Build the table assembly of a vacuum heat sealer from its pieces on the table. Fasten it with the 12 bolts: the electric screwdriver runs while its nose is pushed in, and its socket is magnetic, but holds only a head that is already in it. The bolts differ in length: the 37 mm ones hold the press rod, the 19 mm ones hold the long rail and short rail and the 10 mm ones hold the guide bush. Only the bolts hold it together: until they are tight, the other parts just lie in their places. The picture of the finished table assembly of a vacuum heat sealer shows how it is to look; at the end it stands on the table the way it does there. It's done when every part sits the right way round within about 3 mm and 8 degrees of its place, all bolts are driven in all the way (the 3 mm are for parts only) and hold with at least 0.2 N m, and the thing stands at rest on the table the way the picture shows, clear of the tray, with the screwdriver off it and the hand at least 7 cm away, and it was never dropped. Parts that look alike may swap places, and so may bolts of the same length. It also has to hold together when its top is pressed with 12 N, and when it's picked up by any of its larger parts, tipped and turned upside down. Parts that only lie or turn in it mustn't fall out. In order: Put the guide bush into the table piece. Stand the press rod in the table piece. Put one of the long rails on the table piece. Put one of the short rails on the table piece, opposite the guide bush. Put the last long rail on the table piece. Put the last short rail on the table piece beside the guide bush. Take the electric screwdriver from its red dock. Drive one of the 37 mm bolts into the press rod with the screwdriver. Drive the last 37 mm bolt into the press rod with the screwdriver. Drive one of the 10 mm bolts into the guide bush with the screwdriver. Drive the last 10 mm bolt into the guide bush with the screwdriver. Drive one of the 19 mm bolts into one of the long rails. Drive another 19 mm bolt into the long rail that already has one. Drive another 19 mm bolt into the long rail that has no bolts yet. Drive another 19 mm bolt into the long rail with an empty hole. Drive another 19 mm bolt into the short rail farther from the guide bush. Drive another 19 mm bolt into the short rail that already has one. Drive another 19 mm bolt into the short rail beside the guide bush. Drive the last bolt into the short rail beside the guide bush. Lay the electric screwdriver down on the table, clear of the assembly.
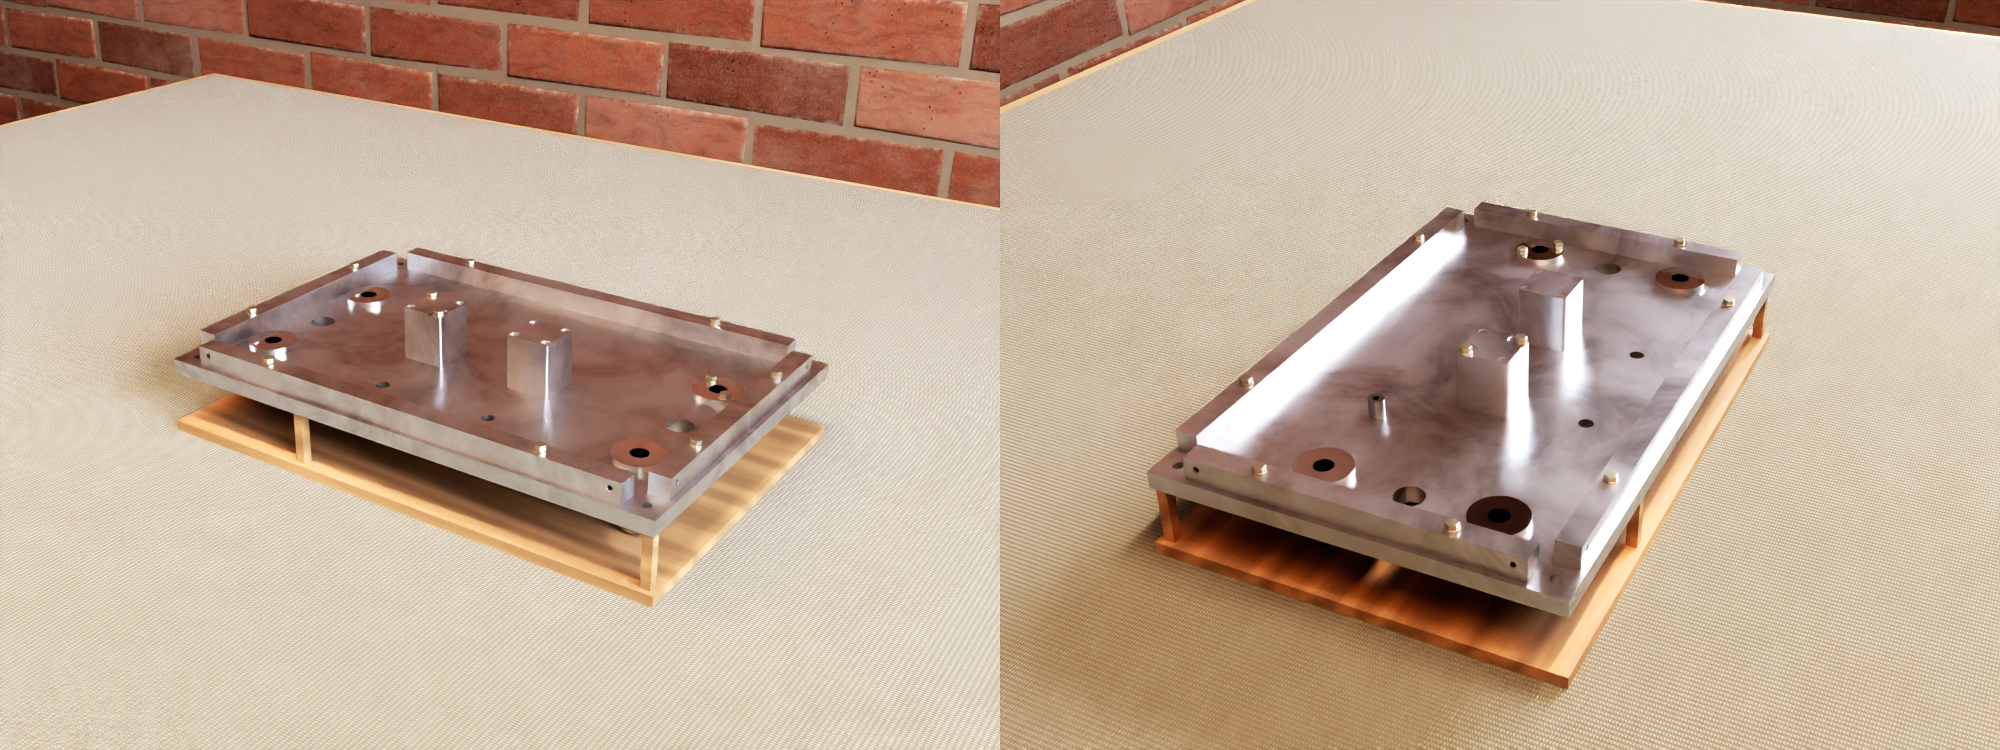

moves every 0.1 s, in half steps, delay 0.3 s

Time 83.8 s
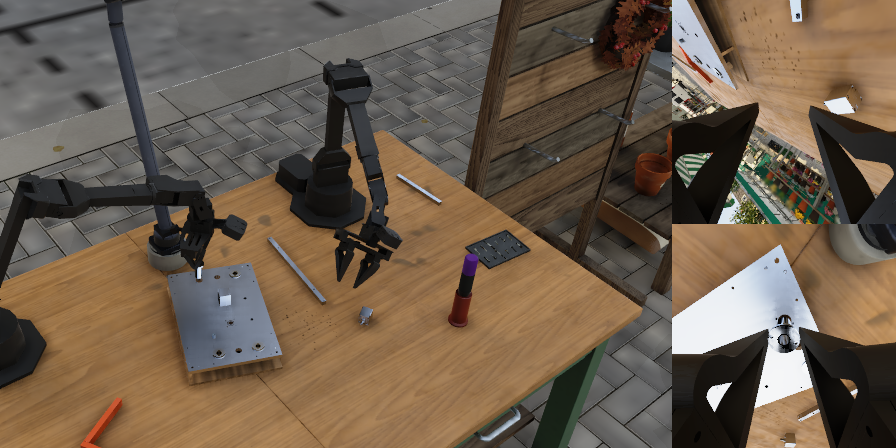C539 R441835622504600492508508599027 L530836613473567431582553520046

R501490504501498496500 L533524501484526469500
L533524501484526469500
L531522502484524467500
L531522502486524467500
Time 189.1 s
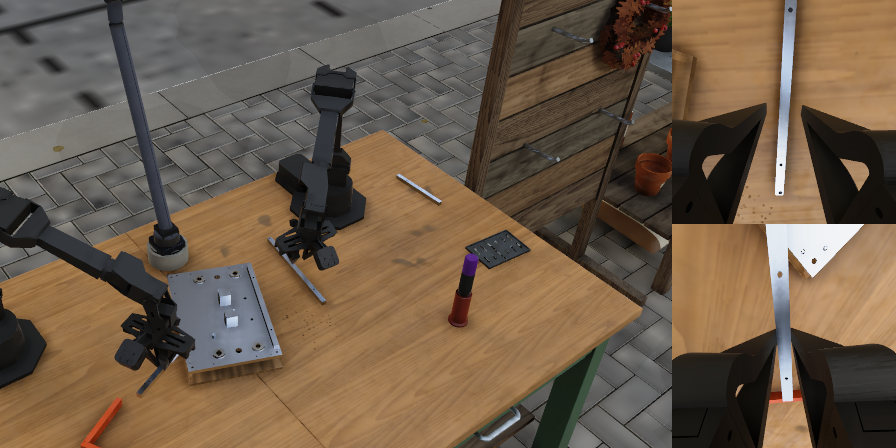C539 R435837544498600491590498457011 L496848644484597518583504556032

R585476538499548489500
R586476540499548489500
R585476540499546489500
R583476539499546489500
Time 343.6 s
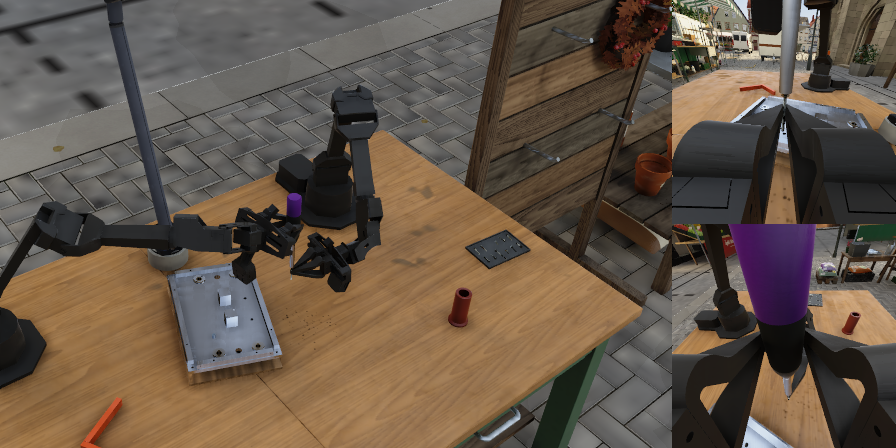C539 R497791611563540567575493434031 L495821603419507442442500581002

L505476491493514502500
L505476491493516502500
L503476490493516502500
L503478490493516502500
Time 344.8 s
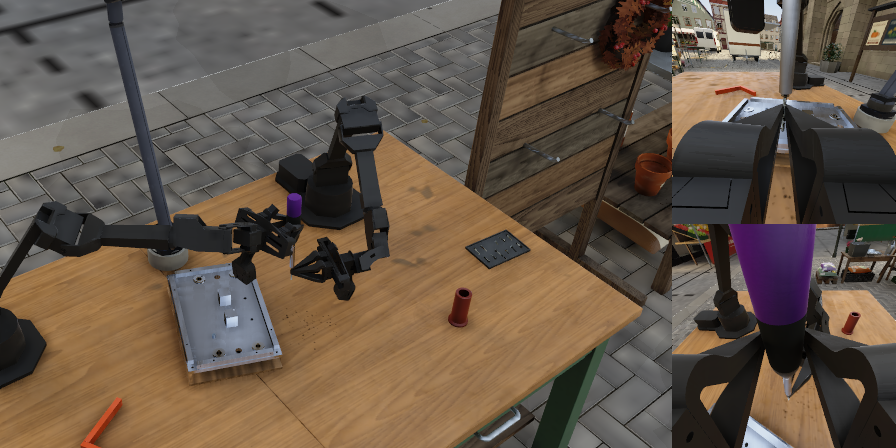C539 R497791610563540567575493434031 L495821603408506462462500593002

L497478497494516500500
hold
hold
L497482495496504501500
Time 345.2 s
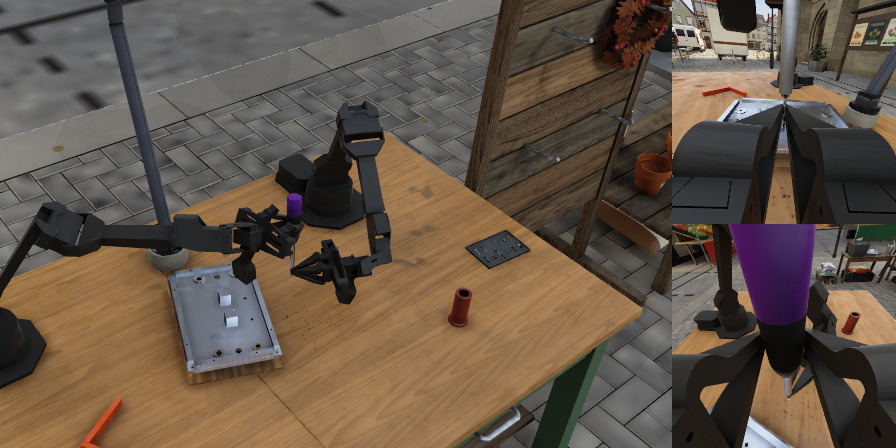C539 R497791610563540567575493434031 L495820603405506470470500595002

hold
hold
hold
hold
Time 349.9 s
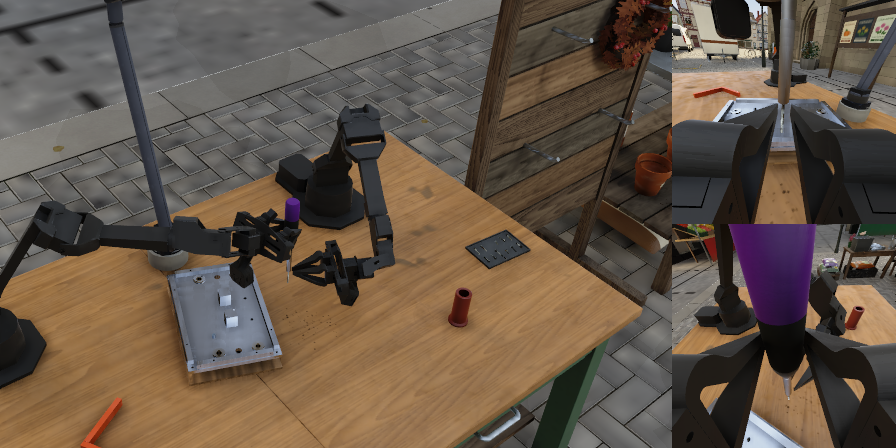C539 R494795610561542567576494435031 L497820604403507475475502597012

R399470454 L583490539466488464500
R401482458 L577494538467488460500
R414486466504504493500 L575496537468488458500
R429490472 L574496539468488458500
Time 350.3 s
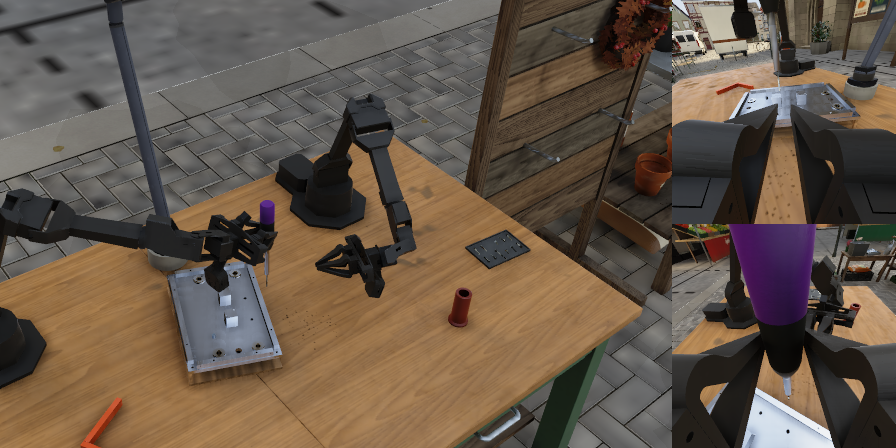C539 R481793605562541567576492435031 L511820609407516467470519594012

R449490482 L578498540468490456500
R466488489 L583498539470490457500
R481490493504502493500 L585500540473490455500
R493494496504500495500 L582500541475490454500
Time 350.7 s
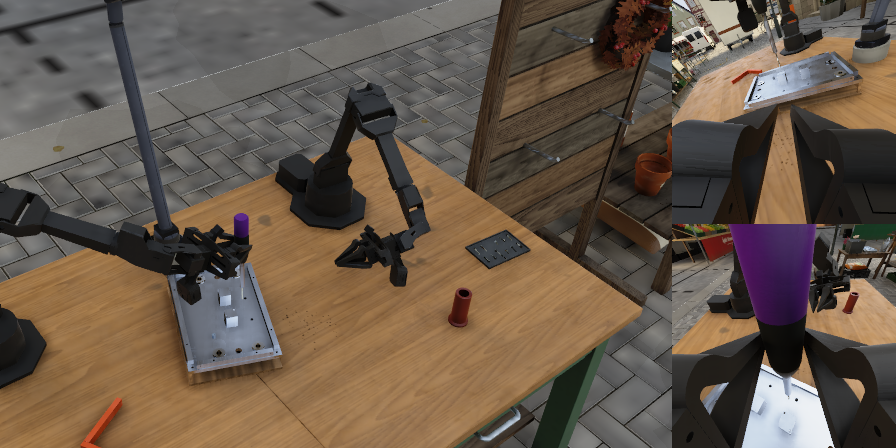C539 R468799600562541567575493434031 L522822615414529459471539587012

R499488498 L583500544476492452500
L583500546478492451500
R503482497503502497500 L585500544481494449500
L588498543483494450500
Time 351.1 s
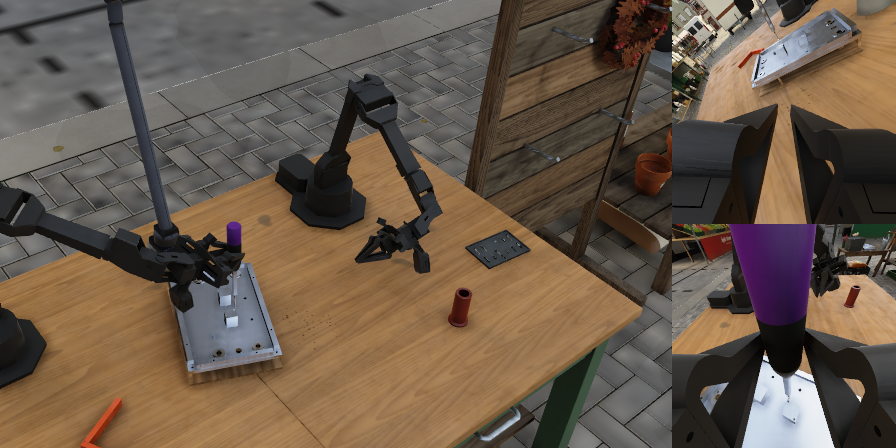C539 R465803599562541567575493434031 L535825621424542450478555580012

L590500543485496448500
L591500548487496449500
L596502549490498447500
L600500550492498446500
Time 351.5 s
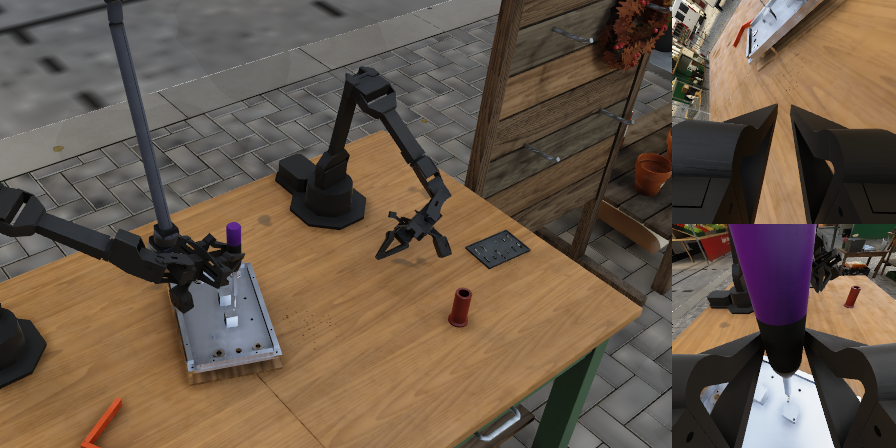C539 R465803599562541567575493435031 L548827628438555444492566574012

L605498549496500445500
L607494548499502444500
L610494547501504442500
L610496547505506443500
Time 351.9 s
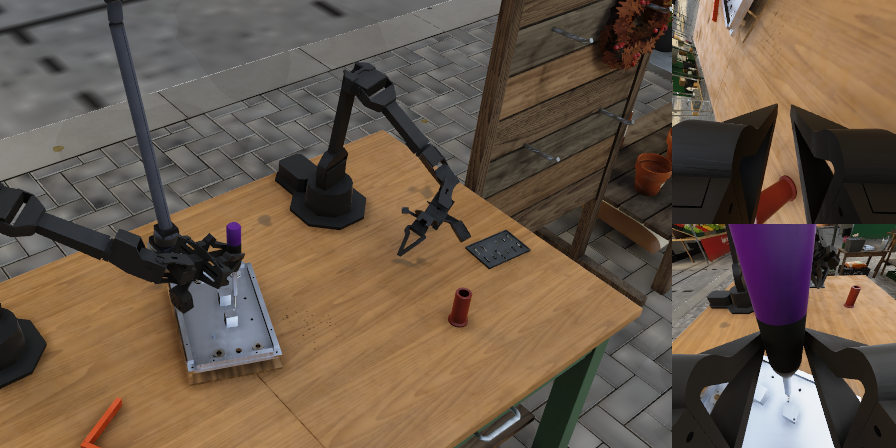C539 R465803599562541567575493434031 L564831637456569442511568572012

L612502547508508446500
L613504548512510449500
L615506550517514453500
L613506550520516456500
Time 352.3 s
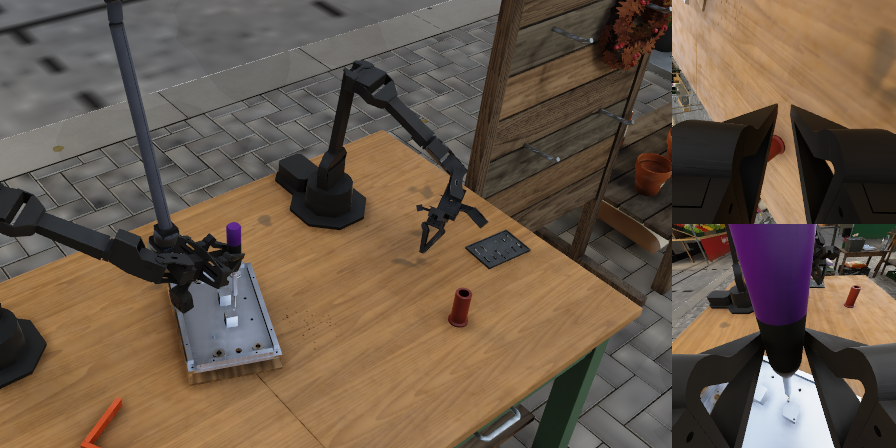C539 R465803599562541567575493434031 L579834645474580446531560574012

L612506552524518459500
L610506553525522461500
L613508556527524464500
L615508558528526466500
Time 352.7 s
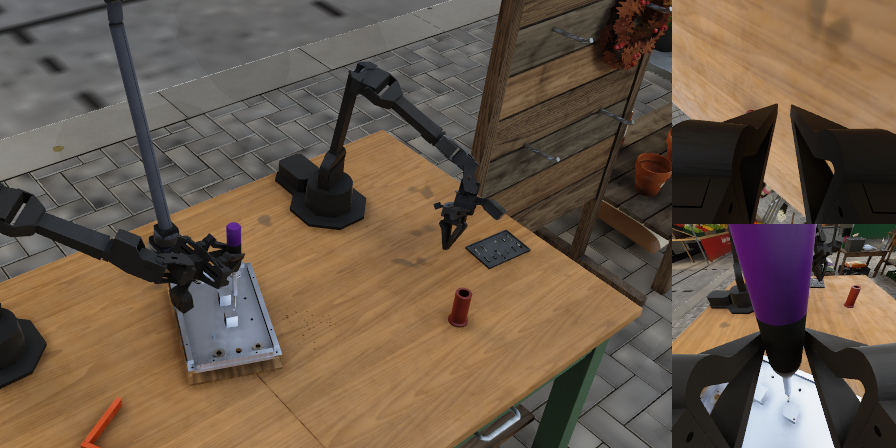C539 R465803599562541567575493434031 L593836652488589455547545576012

L615508556531528471500
L614506554532530475500
L609508550532530482500
L601512548531530484500
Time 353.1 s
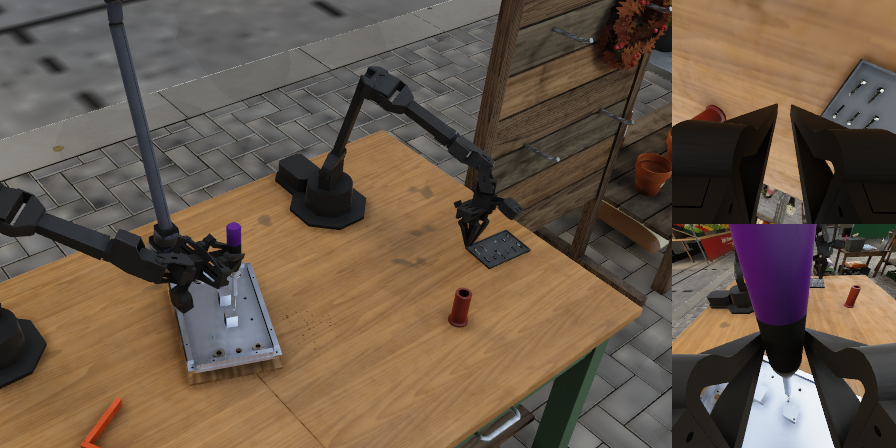C539 R465803599562541567575493434031 L610840662499596472565521573012

L590518543526526488500
L577522538522522489500
L561522527515516492500
L547522517510510492500
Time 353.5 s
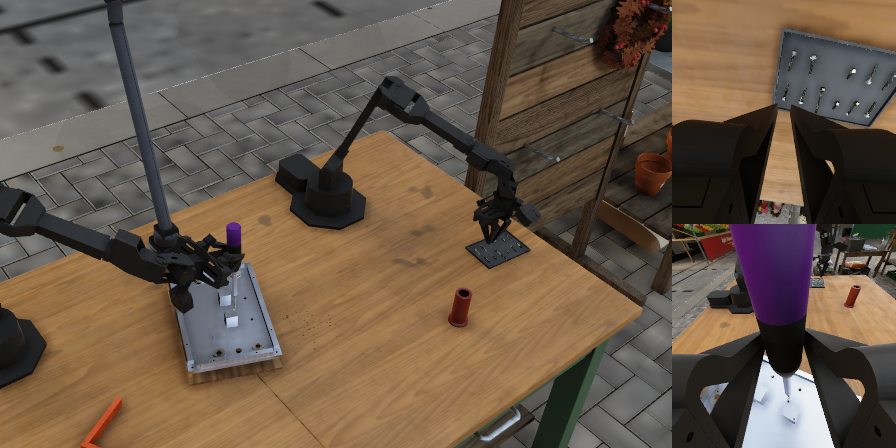C539 R465803599562541567575494434031 L623844669503599487576506565012

L529516508505506495500
L515512504503504497500
L508502502
hold
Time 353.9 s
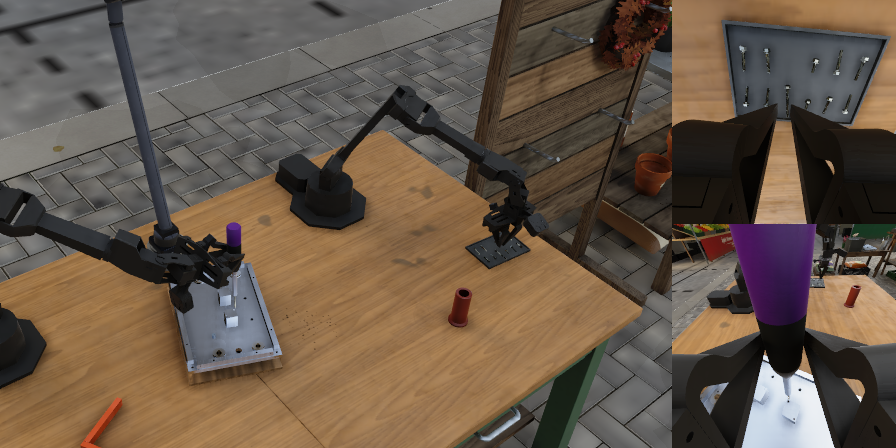C539 R465803599562541567575494434031 L631850673503600496581499558012

L506492502
hold
hold
hold
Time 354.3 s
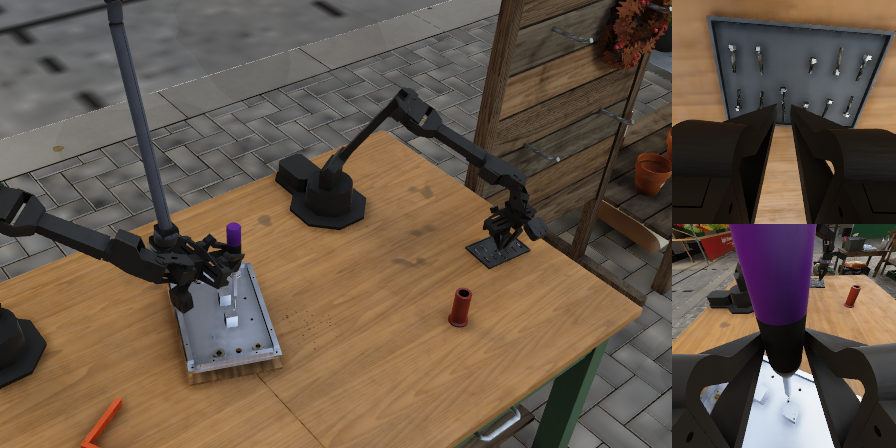C539 R465803599562541567575494434031 L631852673504600497582499557012

hold
hold
hold
hold
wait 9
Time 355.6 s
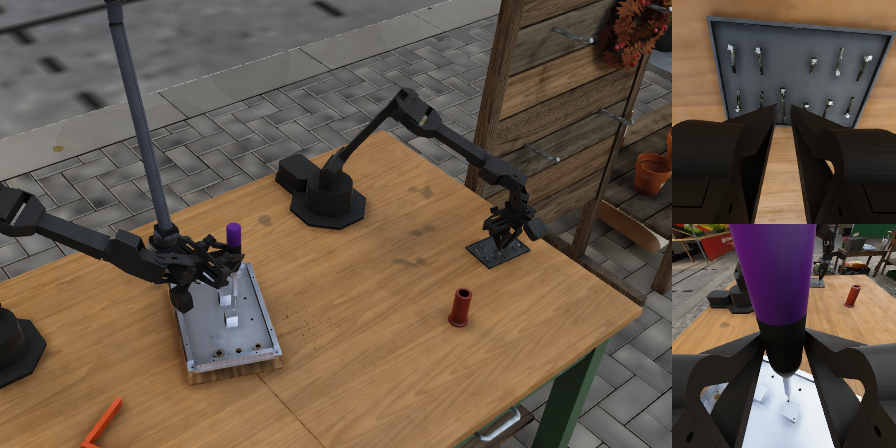C539 R465803599562541567575494434031 L631852673503600497582499557012

hold
hold
hold
hold
R502478499
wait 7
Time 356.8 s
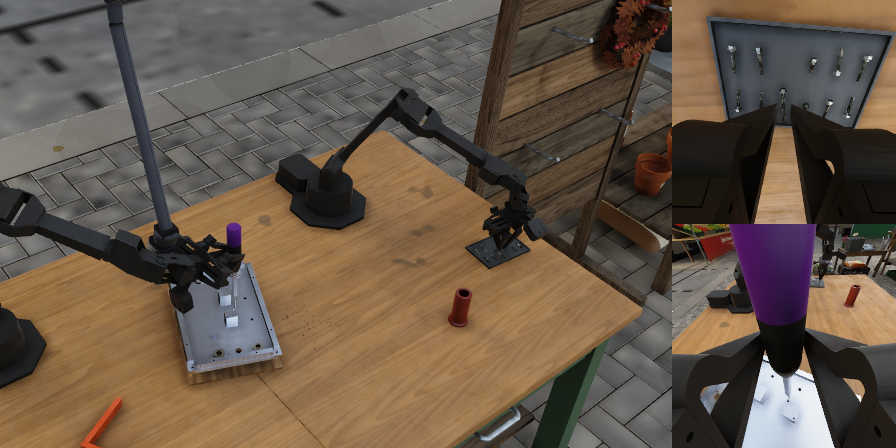C539 R465803599562541567575494434031 L631853673503600497582499557012

hold
hold
hold
hold
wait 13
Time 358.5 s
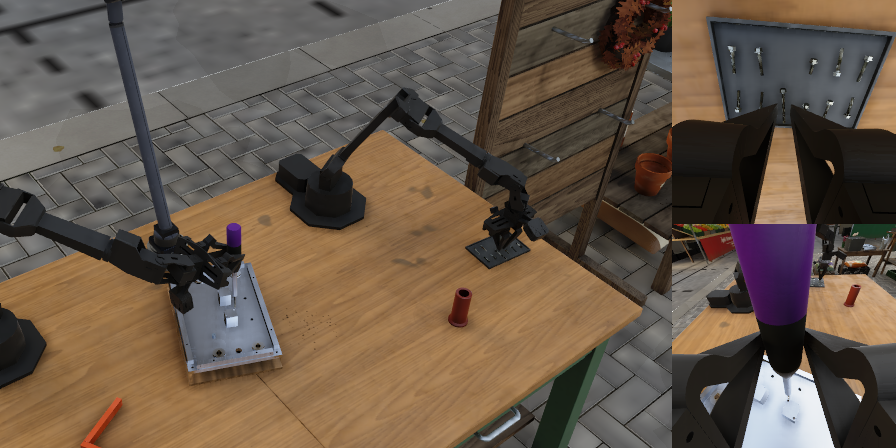C539 R465803599562541567575494434031 L631853673503600497582499557012

hold
hold
hold
hold
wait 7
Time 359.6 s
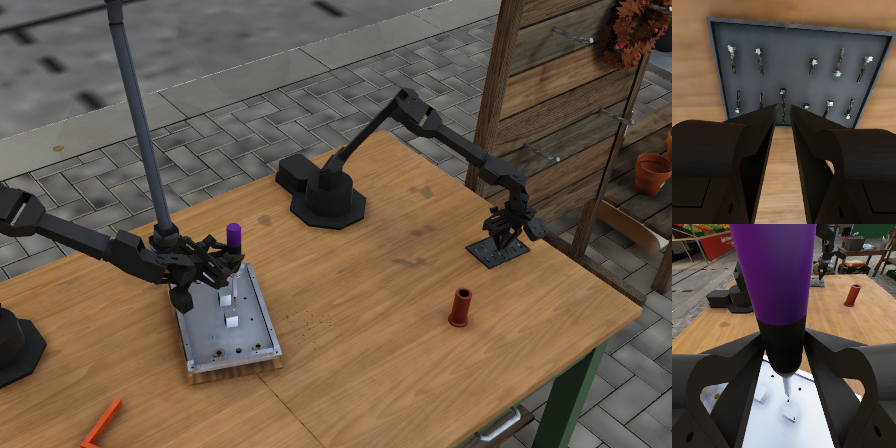C539 R465804599562541567575494434031 L631853673503600497582499557012

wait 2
L506490500499498498500
R502480499504500495500 L505498497499490498500
R501482498 L504504493499482498500
R501486496 L504508493
R501488496 L504508495
R502490494 L504504495
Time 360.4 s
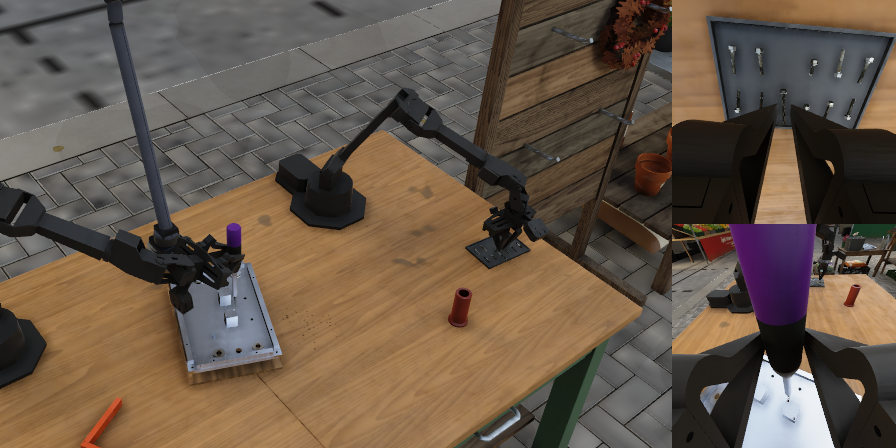C539 R465804599562541567575494434031 L631853673503600497581499559012

R501490496 L504502495
R501490496503502497500 L504500495
R501488496 L502498494
R501488498 L501498496
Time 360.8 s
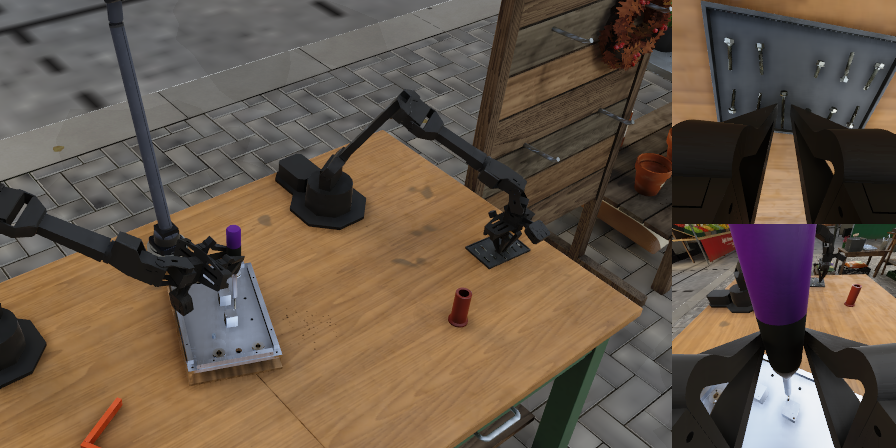C539 R465805599562540567575494435031 L631856673503600497577499564012

R498490499501500496500 L501498496
R498490501
hold
R498490501501500498500
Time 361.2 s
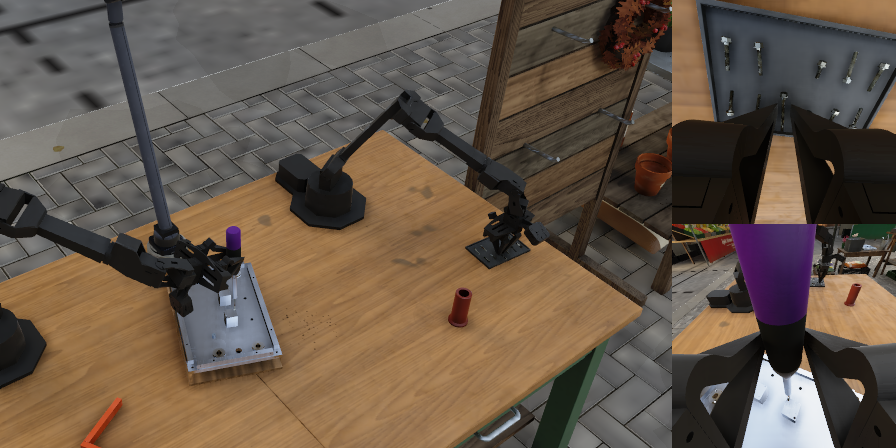C539 R465805599562540568575494434031 L631857673503600497577499564012

L501494496501498498488
hold
hold
L506492502499498498500
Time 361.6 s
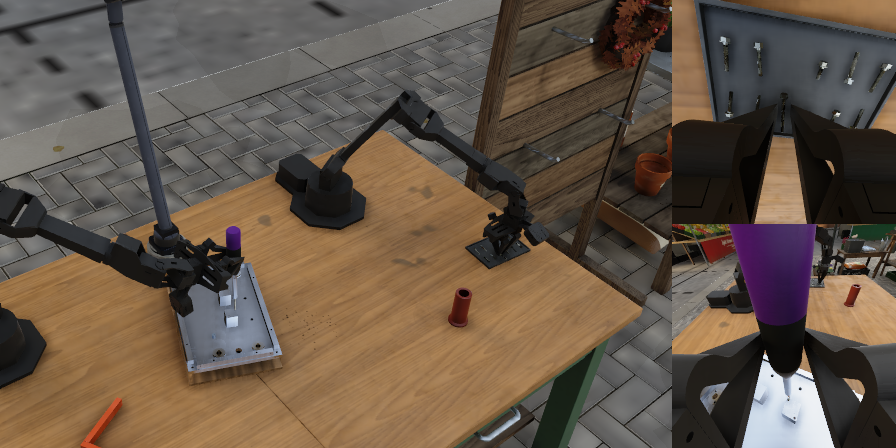C539 R465805599562540568575494434031 L631857673504600497577499564012

hold
hold
hold
hold
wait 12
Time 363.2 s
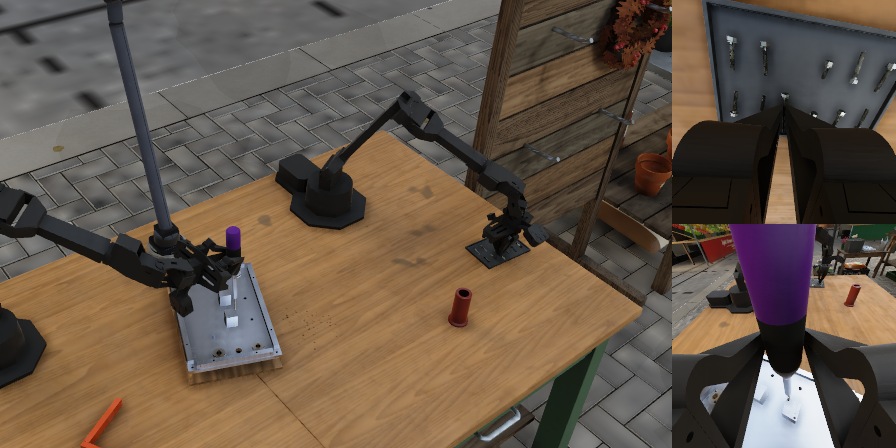C539 R465805599562540568575494434031 L631857673503600498577499564002

hold
hold
hold
hold
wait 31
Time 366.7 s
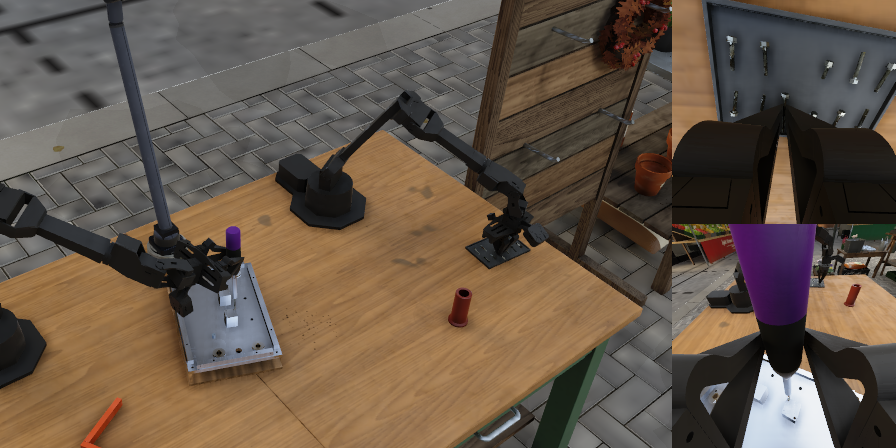C539 R465805599562540568575494434031 L631857673503600498577499564002

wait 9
R498484499501500496500
R496472499502500494500
R495468496500500492500
R493468496
hold
R492466498
R494474498502500494500
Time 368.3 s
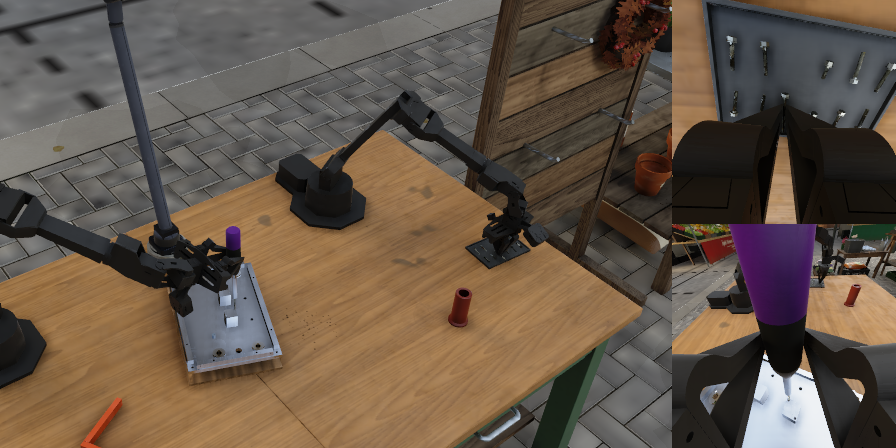C539 R465805599562539568575494434031 L631857673503600497577499564002

R496484499501500496500
R498490499
hold
R498490499501500498500
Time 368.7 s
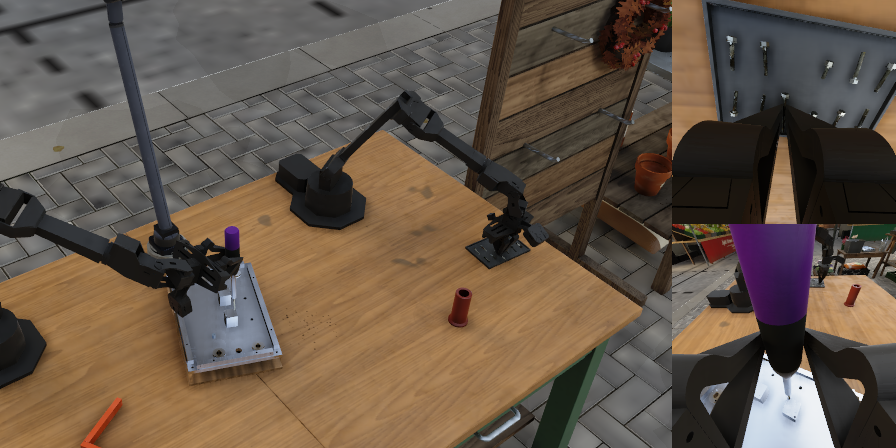C539 R464805599562539568575494435031 L631857673503600497577499564002

hold
hold
hold
hold
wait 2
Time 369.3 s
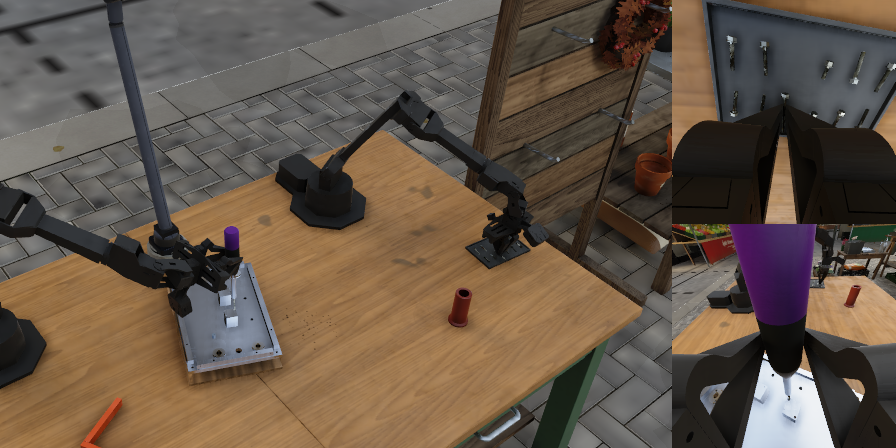C539 R464805599562539568575494435031 L631857673503600497577499564002

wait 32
R499480498501500496500
R495470495502500492500
R496468493
hold
R495468495
R495470496
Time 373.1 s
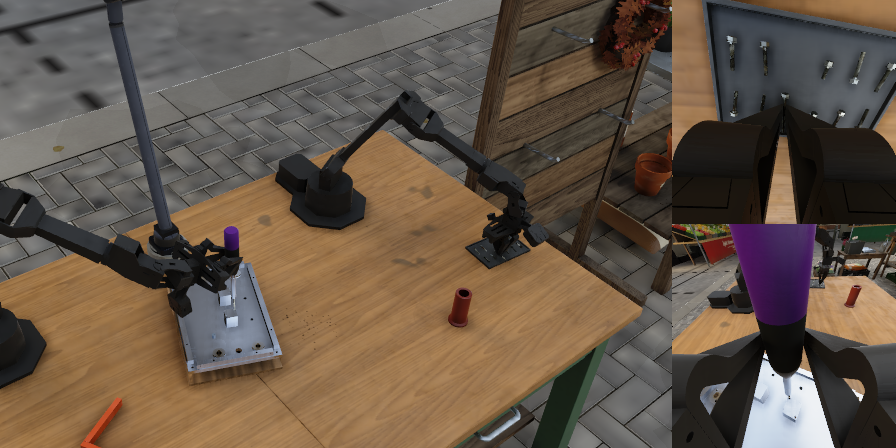C539 R464805599562539568576494435031 L631857673503600497577499564002

R496478499500502494500
R499486502499500496500
R501488502
R501490504501500498500
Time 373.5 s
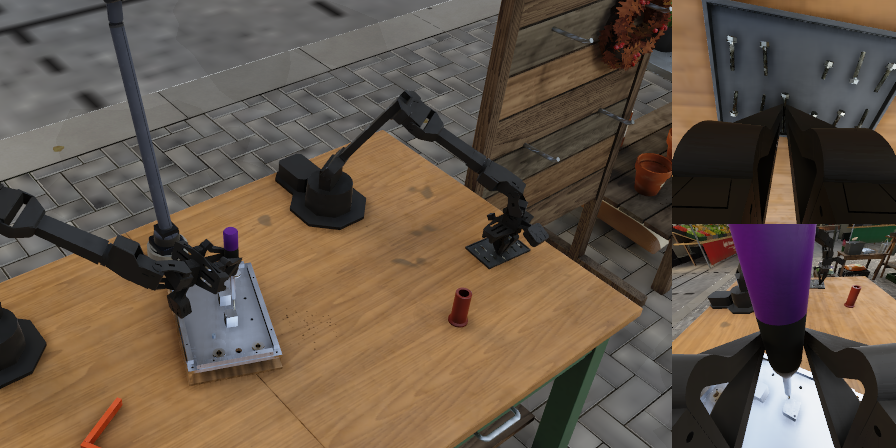C539 R464805598562538568576494435031 L631857673503600497577499564002

hold
hold
hold
hold
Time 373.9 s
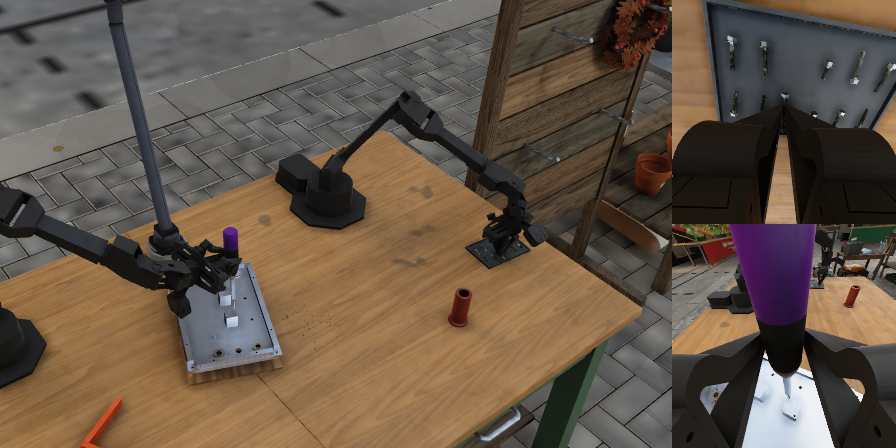C539 R464805598562538568575494435031 L631857673503600497577499564002

hold
hold
hold
hold
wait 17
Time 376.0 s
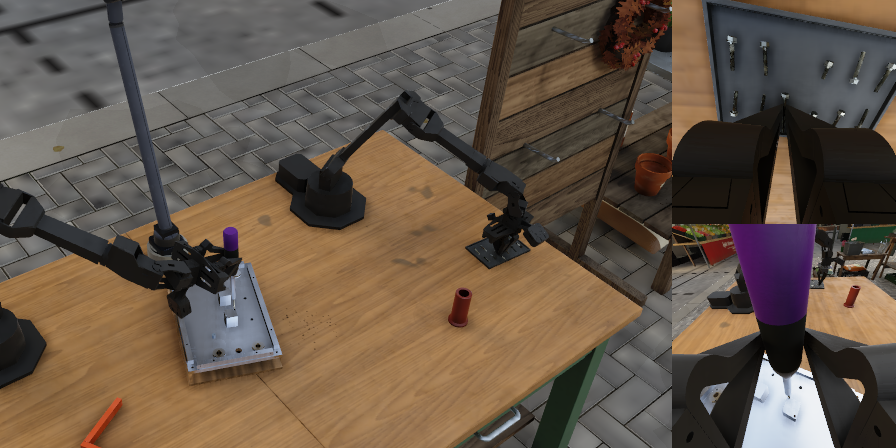C539 R464805598562538568575494435031 L631857673503600497577499564002

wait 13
R498488506
R497486510501498496500
R496480514503498497500
R494472515502498494500
R492466514502498492500
R492464514
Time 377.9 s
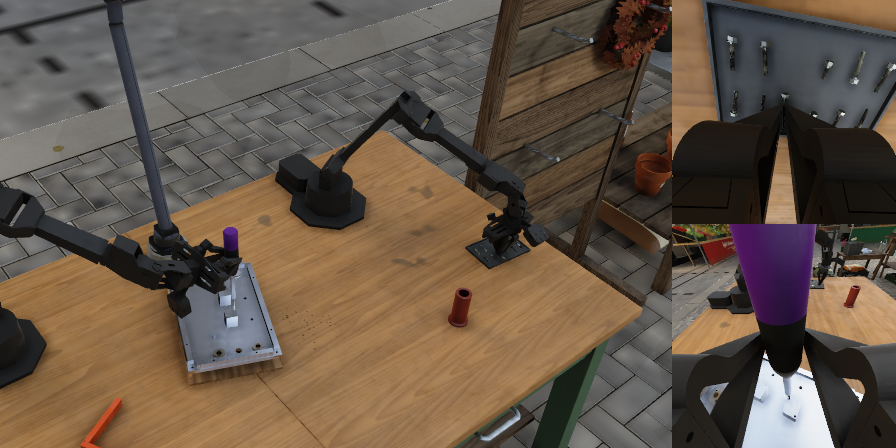C539 R464805598562538568575494435031 L631857673503600497577499564002

R494470509
R500480500502500494500
R502484494501502496500
R504484495
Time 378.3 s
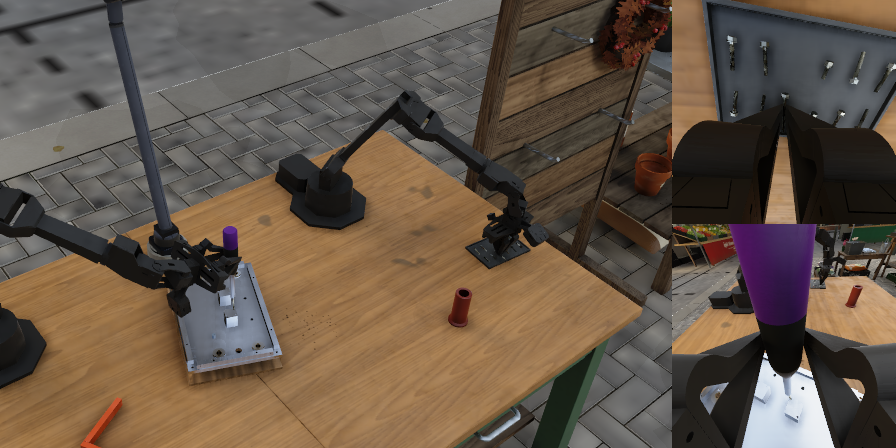C539 R463806599562538569576494435031 L631857673503600497577499564002

hold
hold
R503484497
hold
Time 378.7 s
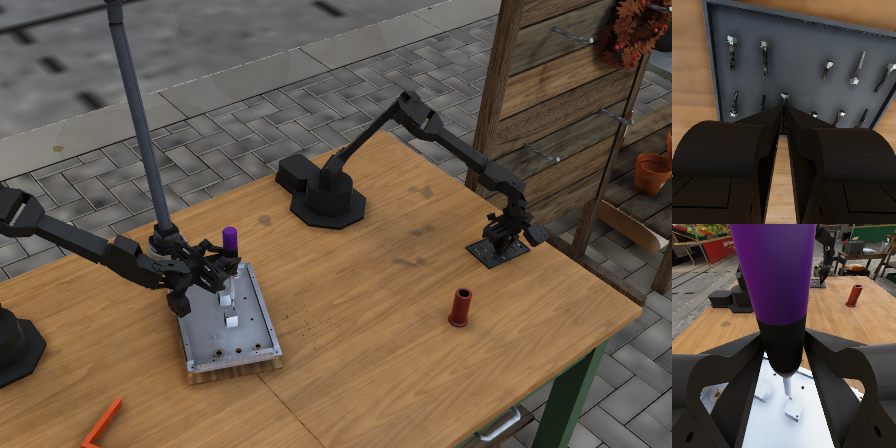C539 R463806599562539568576494435031 L631857673503600497577499564002

hold
hold
hold
hold
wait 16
